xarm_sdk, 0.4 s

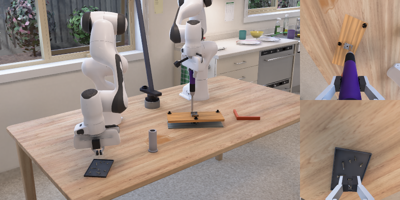R 479 -646 63, -1 9 -100, 53 84 7, 6. L 380 -1 289, 0 -1 -100, -97 26 0, 30. Camera 1762 -1280 768, -77 55 -31, 59 81 -2
right.set_servo_cartesian([479.4, -645.7, 62.9, 176.2, -3.3, 147.8])
right.set_gripper_position(67)
left.set_servo_cartesian([380.5, -1.2, 289.0, -180.0, -0.3, -105.0])
left.set_gripper_position(322)

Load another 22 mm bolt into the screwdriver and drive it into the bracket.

right.set_servo_cartesian([479.7, -664.0, 32.2, 179.9, 0.1, 150.1])
right.set_gripper_position(86)
left.set_servo_cartesian([380.5, -1.4, 289.9, -180.0, -0.3, -105.0])
left.set_gripper_position(1)
